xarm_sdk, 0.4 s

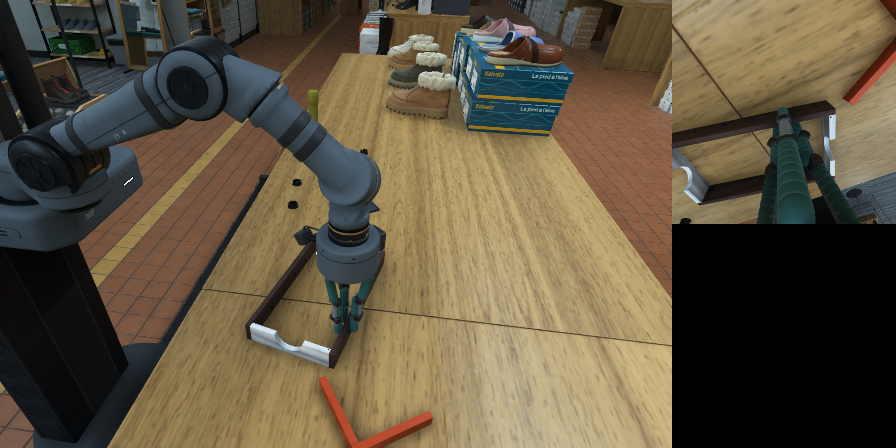R 653 -81 34, 1 0 -100, 30 -95 0, 17. Base. Camera 700 -599 610, -11 82 -57, 99 15 2
arm.set_servo_cartesian([652.9, -80.9, 33.6, 179.9, -0.5, 17.7])
arm.set_gripper_position(113)
base.move(0.0, 0.0, 0.0)

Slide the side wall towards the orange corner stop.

arm.set_servo_cartesian([644.8, -82.3, 32.5, 179.8, 0.0, 34.1])
arm.set_gripper_position(0)
